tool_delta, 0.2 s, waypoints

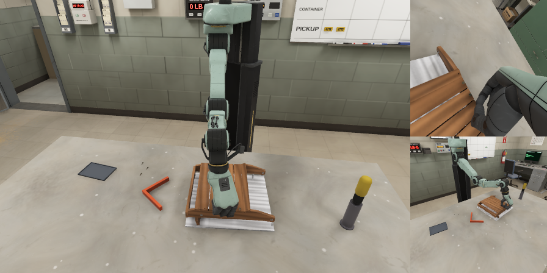R 49 679 620, -17 94 28, 31 33 -89, 0, tips 22 47 128, 25 63 130, 8 52 84, -13 50 75. Base. Camera 768, -1 53 85, 100 1 0

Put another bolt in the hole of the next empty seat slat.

R500500498t500500500i500500500m500500500r500500500 B500500500
